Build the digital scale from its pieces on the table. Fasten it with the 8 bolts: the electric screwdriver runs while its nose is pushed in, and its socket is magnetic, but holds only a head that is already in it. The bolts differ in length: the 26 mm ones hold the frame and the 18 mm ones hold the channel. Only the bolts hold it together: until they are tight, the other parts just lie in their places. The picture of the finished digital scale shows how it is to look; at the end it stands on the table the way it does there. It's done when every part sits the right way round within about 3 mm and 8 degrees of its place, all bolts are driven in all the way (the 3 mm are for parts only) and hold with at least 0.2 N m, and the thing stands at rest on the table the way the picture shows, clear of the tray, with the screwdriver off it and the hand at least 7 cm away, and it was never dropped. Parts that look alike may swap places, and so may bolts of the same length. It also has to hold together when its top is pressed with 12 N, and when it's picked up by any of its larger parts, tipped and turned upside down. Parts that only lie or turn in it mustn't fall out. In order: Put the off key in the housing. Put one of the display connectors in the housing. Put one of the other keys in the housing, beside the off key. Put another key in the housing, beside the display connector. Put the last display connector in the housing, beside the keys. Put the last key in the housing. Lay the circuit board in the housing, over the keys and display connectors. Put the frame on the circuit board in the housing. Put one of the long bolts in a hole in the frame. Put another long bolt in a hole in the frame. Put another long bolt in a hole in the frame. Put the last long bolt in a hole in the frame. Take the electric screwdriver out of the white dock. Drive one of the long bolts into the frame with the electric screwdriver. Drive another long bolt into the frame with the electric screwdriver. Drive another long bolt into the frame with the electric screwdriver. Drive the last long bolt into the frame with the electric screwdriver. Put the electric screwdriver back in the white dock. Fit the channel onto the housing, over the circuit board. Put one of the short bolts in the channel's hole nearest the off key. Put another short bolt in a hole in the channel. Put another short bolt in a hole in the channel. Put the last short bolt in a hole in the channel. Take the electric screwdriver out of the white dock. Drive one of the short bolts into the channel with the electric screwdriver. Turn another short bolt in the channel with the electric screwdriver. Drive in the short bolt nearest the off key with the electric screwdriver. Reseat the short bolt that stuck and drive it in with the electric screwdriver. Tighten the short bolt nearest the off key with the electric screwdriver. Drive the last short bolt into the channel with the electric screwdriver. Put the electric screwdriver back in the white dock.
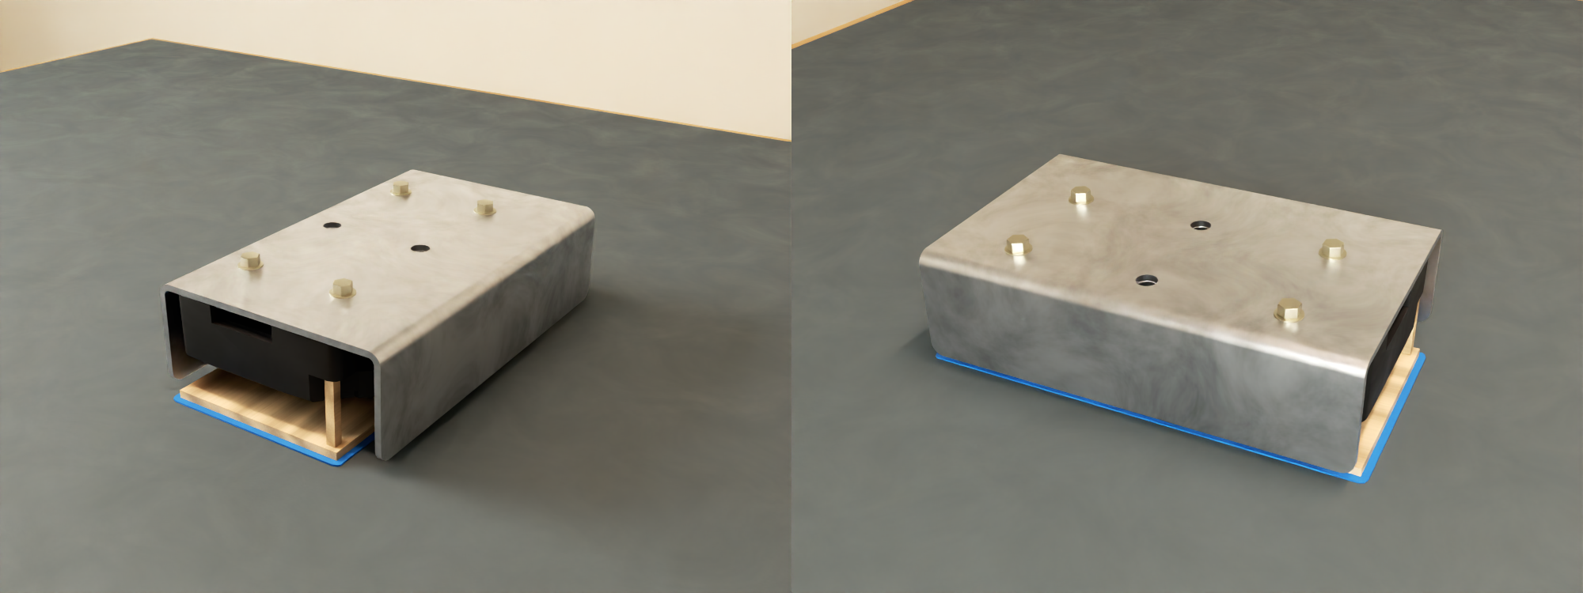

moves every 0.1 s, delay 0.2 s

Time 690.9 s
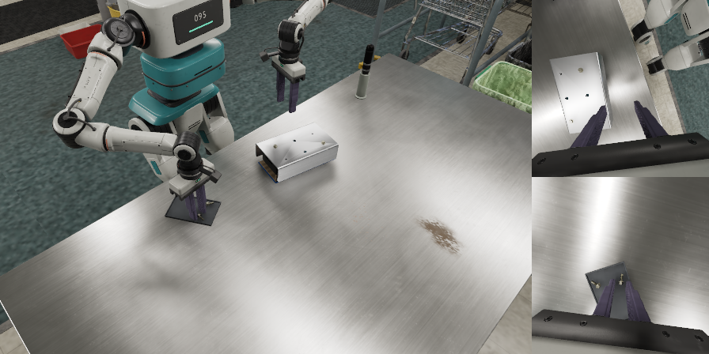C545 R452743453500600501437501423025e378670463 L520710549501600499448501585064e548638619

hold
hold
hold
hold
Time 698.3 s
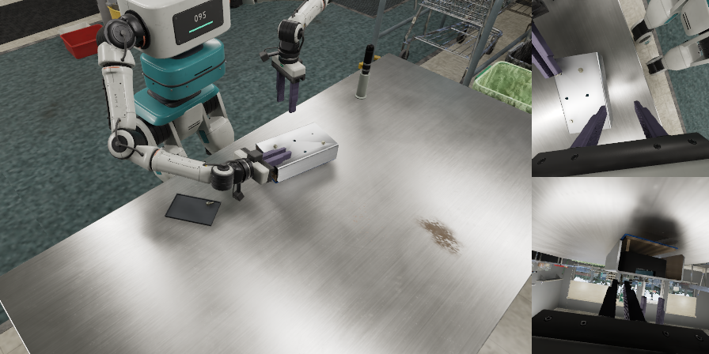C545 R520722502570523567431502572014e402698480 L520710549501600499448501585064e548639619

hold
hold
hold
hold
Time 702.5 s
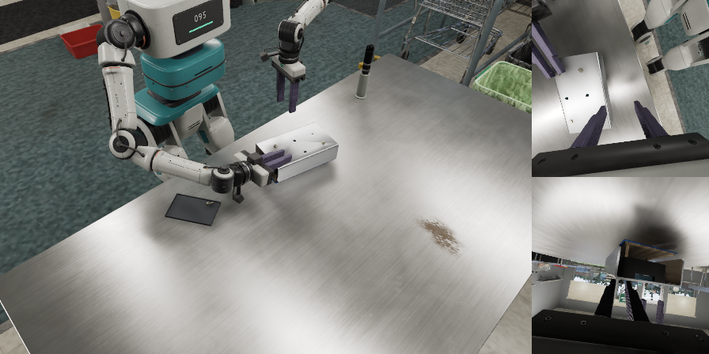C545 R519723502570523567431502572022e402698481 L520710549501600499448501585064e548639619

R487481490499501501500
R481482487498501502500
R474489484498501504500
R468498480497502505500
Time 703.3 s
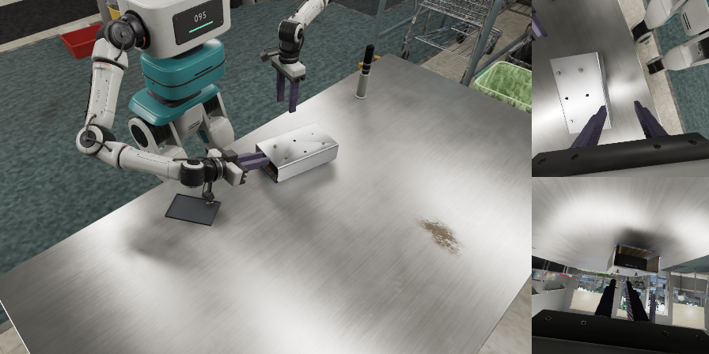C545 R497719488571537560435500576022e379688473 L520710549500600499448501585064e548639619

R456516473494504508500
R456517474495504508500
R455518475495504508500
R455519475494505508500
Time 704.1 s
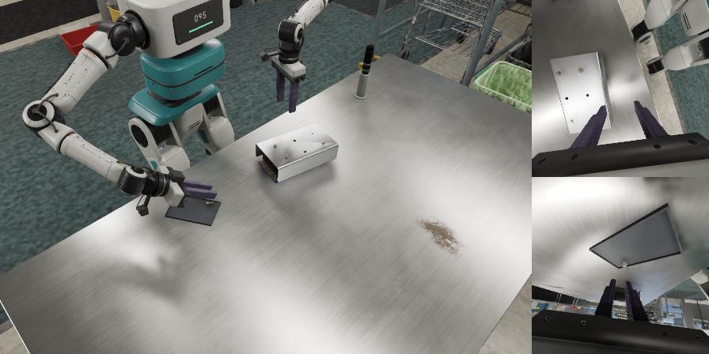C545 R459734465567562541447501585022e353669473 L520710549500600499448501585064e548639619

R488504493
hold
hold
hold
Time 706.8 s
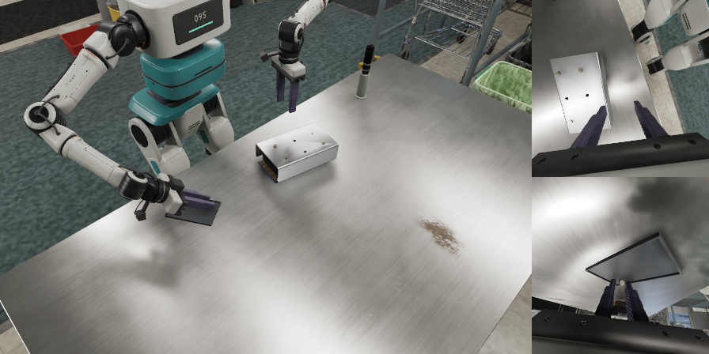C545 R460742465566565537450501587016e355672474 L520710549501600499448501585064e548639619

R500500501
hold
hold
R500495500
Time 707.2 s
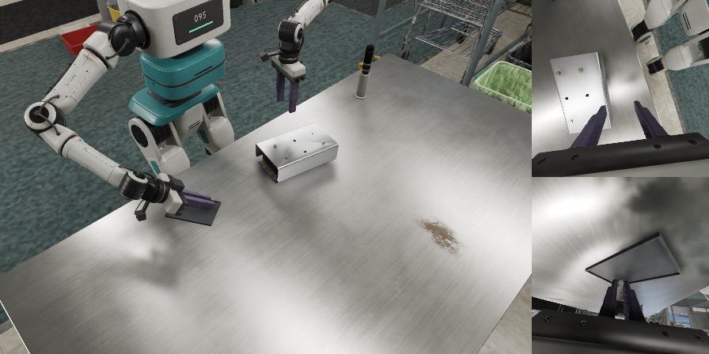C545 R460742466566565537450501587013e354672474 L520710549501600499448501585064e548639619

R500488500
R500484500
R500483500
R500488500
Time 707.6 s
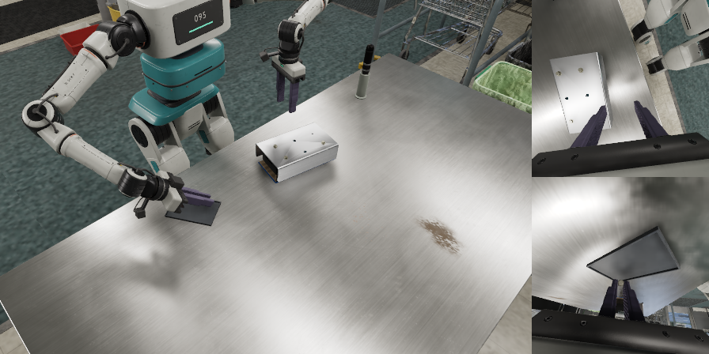C545 R460738466566565537450501587013e353670473 L520710549501600499448501585064e548639619

R500494500
hold
hold
hold
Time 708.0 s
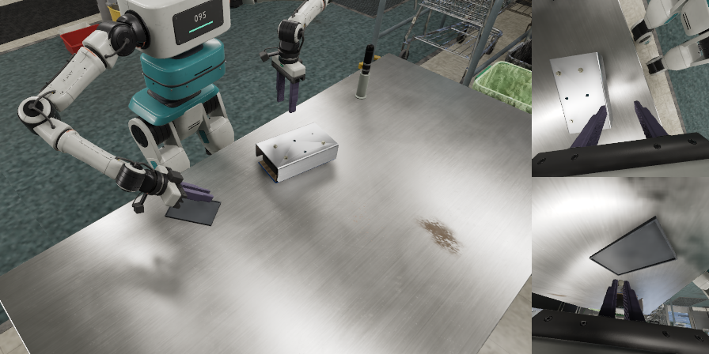C545 R460735466566565537450501587013e353668473 L520710549501600499448501585064e548639619

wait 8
R502499502498499500500 L501500501500497500505
R506497505496497499500 L504501504500493501500
R512494510491493497500 L510501509500486501504
R519490516486488495500 L516501514500478500500
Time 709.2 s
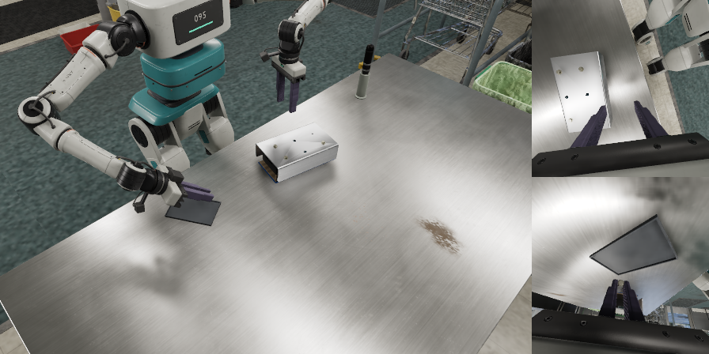C545 R461734467566566537448504586013e353668473 L520711550500600499444501583069e548639620

R526486522482484494500 L521502518500472500500
R531483526478481494500 L525504522500466500500e500499528
R534482528476479493500e523516495 L528503524500461500503
R534482528476478493500 L529502524500460500500e497500530
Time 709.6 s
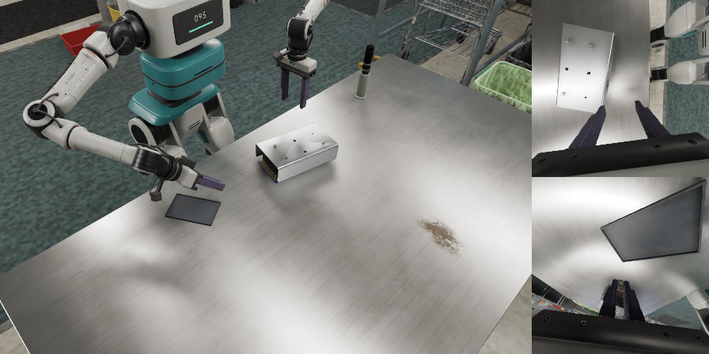C545 R472729476563570533432530566013e358670471 L529712558500600499415501552068e548639631

R533483529476478494500e533521493 L528502524501460500505
R535481529476477494500 L528500524501460500500e495498526
R535484531477476494500 L528503525501460500506
R534483529477476495500 L530501524500460500500
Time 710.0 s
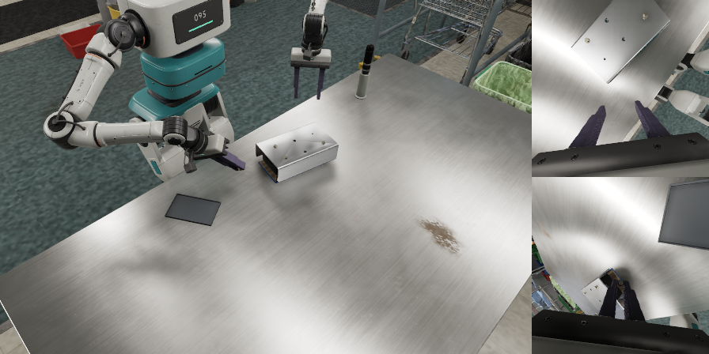C545 R487721489560575528420555524013e373679469 L542713569501600499400501492068e546640644

R534486530477476495500 L530503525500460500508
R535489530478476496500 L530502525500461500500
R535493530478475497500 L529502524501461500500
R536497530478474497500 L529503524501460500500e494499515
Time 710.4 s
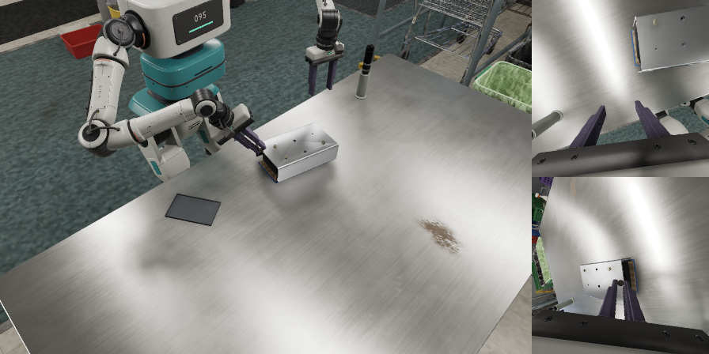C545 R503715502556580522425560473013e396682467 L555713580501600499423500436076e543641655

R537499530479475497500 L529503524500460499500
R537501530479475498500 L529502524500460499500
R537502531479474499500 L529503524500460500500
R539500532480473499500 L530503524500460500500
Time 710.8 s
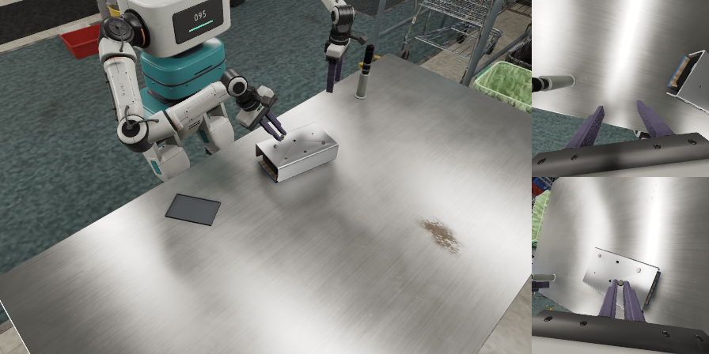C545 R519714515551584516447546428013e421678472 L568714591501600500475501403076e540641661

R537501530481474499500 L529504524500461500500
R534504527483476499500e542486526 L529504524500461500500
R527508522486480500500 L527503522500464500500e499498502
R519513517490485500500 L523501519501469500500
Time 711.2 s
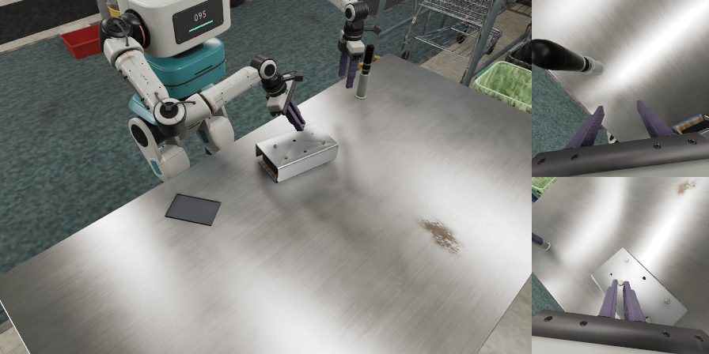C545 R536715529547588510482520404013e443670482 L580716602500600500536500407076e539643664

R512516511494491500500 L517500515501476499500
R506517505497496500500e505509507 L511501510500484499500
R502513502 L507500505500491499500e499500501
R500509500 L503499502
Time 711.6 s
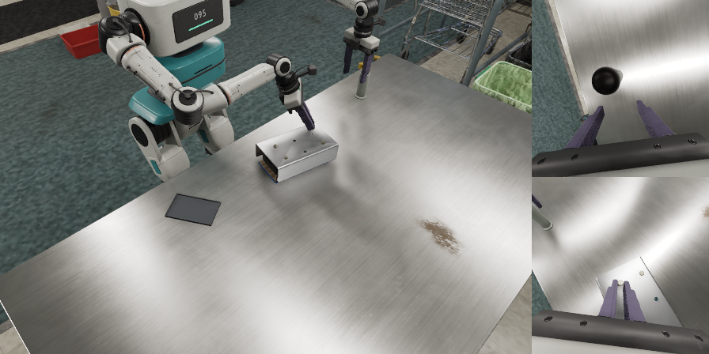C545 R542722534545589507498509400013e449670489 L588717609500600501568501427076e538643664

R499504500 L501499500500499500500
L500501500500500500500
L500500500
hold
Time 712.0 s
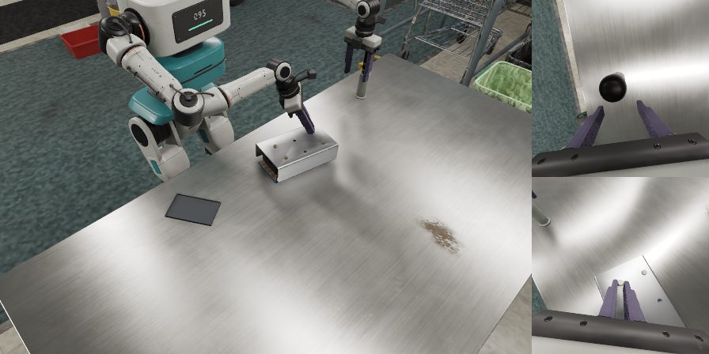C545 R542724534545589507497509400013e449670489 L589717609500600501570501429076e538642664

hold
R500499499500499500500
hold
R500500500
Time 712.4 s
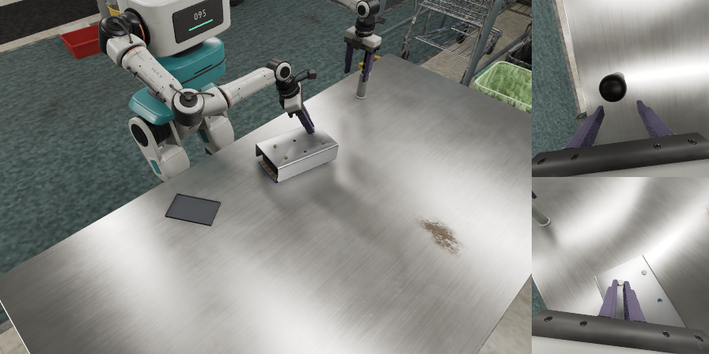C545 R542724534545589507498509400013e449670489 L589716610500600501570500429076e538642665

hold
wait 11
R501501501
R501503502
R500504501
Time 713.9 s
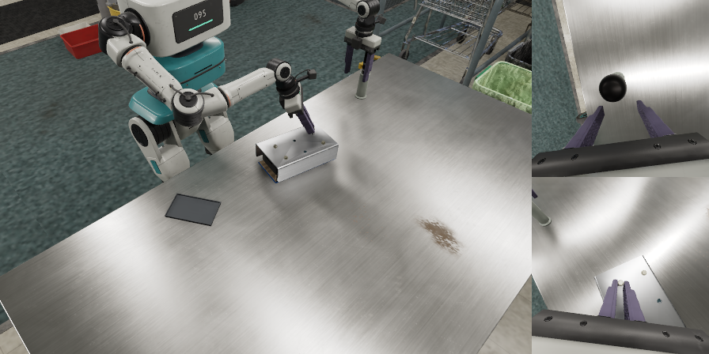C545 R542724534545589507498509400013e449670489 L589716610500600501570500429076e538642665

R500503500
R500503500
hold
R500503500500500500500
hold
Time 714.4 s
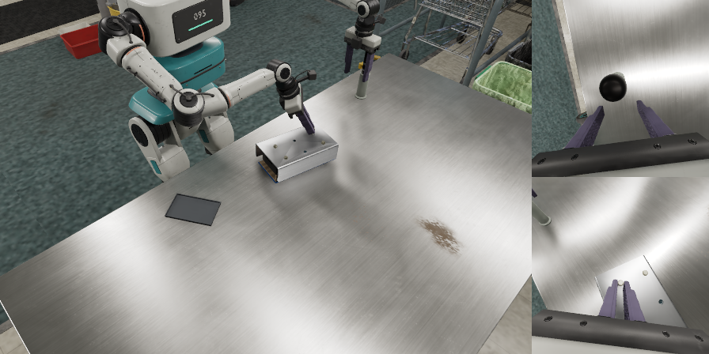C545 R542725534545589507498509400013e449671489 L589716610500600501570500429076e538642664

hold
hold
Re502488495
hold
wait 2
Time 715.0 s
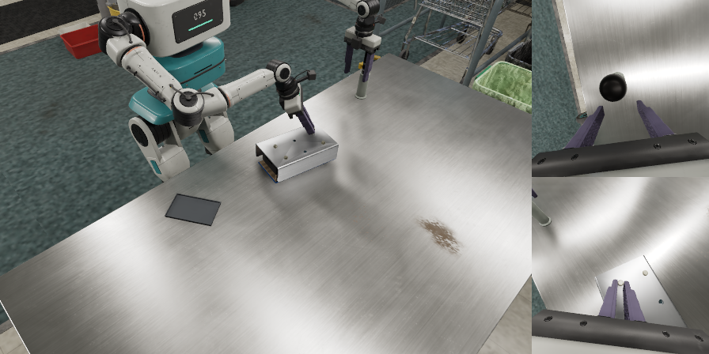C545 R542725534546589507498509400013e449668488 L589716610500600501570500429076e538642664

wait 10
R499501500
R499499500
hold
R500499500
R500500500
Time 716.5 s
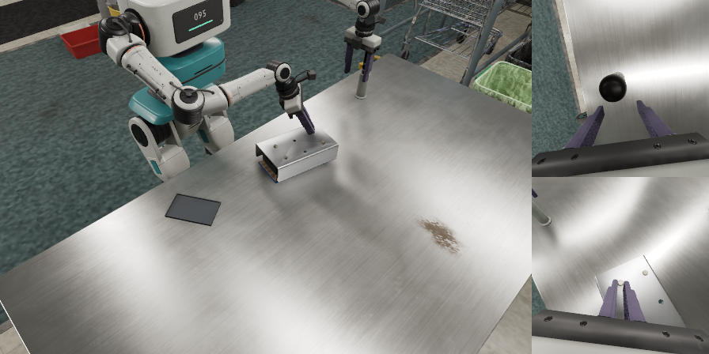C545 R542725534545589507498509400013e449667488 L589717610500600501570500429076e538642665

R500502500
R500503500
R500503500
hold
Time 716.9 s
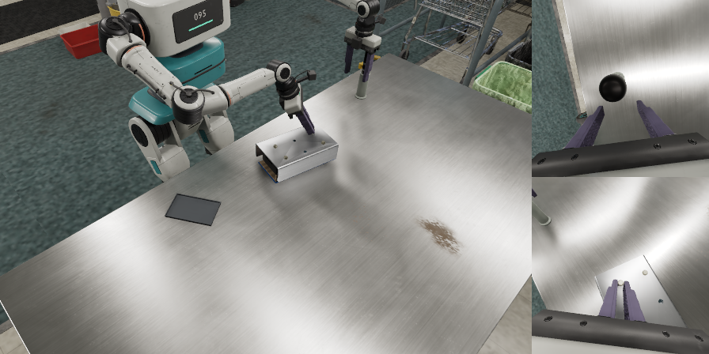C545 R542725534545589507498509400013e449668488 L589716610500600501570500429076e538642665

hold
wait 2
Re502485495
hold
hold
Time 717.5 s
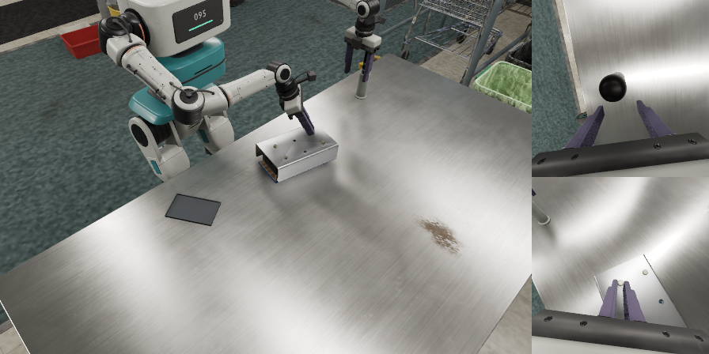C545 R542726534545589507498509400013e449665487 L589716610500600501570500429076e538642665

hold
hold
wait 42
R500501500500500499514
R500502500500500499509
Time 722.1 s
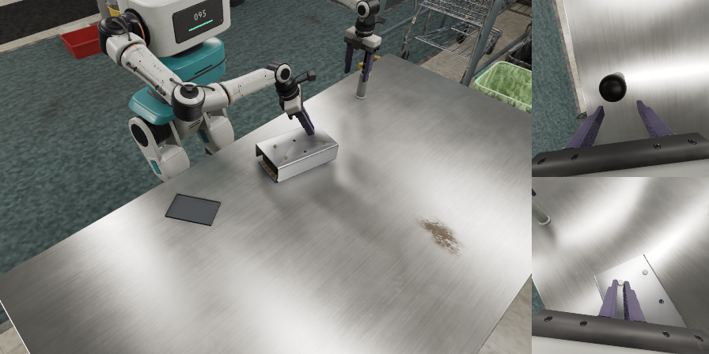C545 R542726534545589507498509400013e450664487 L589716610500600501570500429076e538642665

hold
hold
L499500500
hold
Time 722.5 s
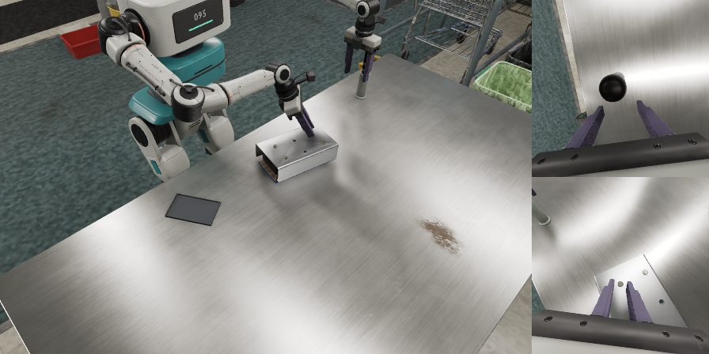C545 R542726534546589507498509400022e449665487 L589716610500600501570500429076e538642665

L500500500
hold
hold
R500497500
R499494499
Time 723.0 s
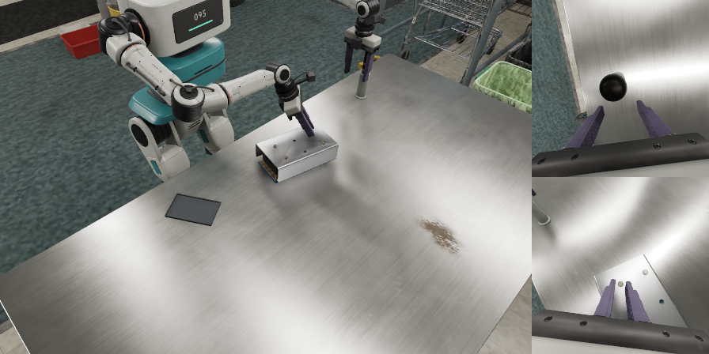C545 R542726534546589507498509400022e449665487 L589716610500600501570500429076e538642665

R497487499
R496480499
R496474499
R495471498
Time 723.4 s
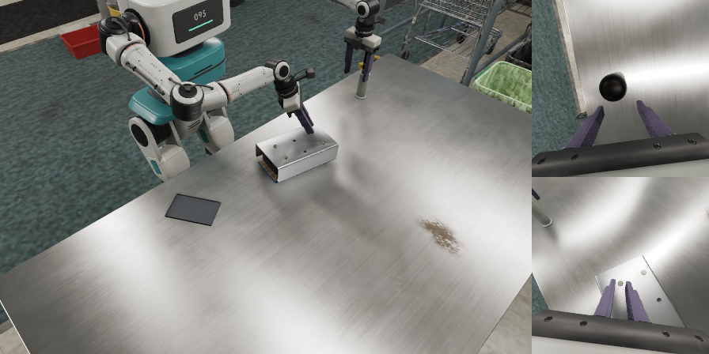C545 R541721534546588507498509400022e449662485 L589716610500600501570500429076e538642665

R496474499
R498481500
R499490500
hold
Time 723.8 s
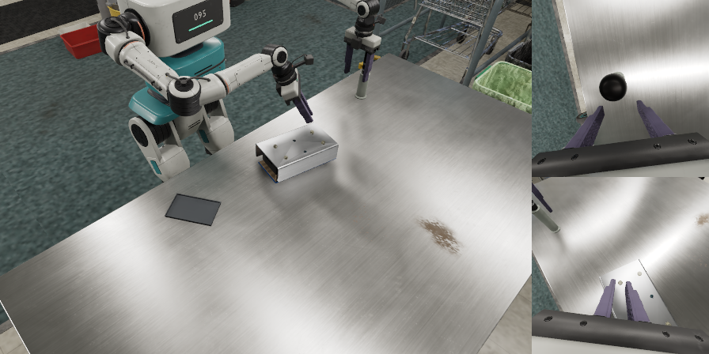C545 R539710534546588507499509400022e449656483 L589716610500600501570500429076e538642665

R500500500
R500500500
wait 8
L501500501
L505500504
L509500508
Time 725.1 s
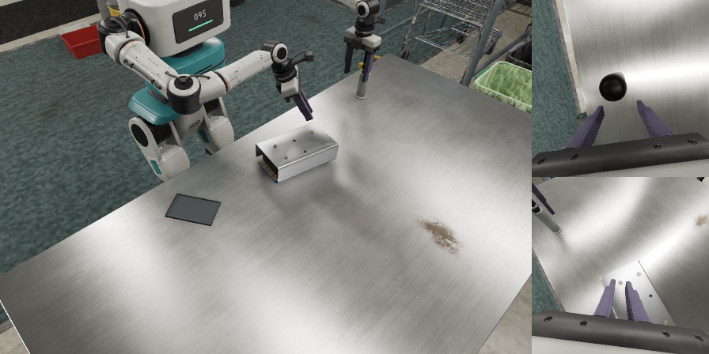C545 R539709534546589507498509400022e449656483 L589716610500600501570500429076e538642665

L515499513
L520499518
L520500518
L516500515
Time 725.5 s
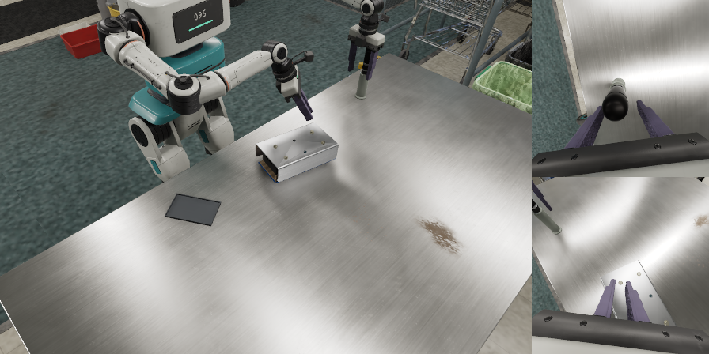C545 R539709534546589507498509400022e449656483 L595716615500600501570501429076e539642664

L510500510
L505500505501500499460
L502500502501500499460
L500500501500500500460
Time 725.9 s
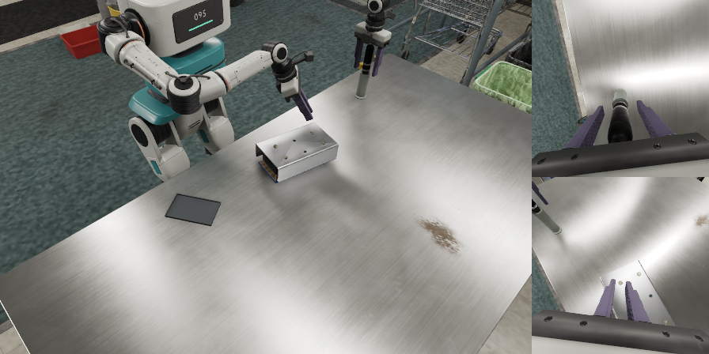C545 R539709534546589507498509400022e449656483 L600716620500600501570501429076e539643663

L500500500
L500500500500500500460
L500500500500500500466
hold
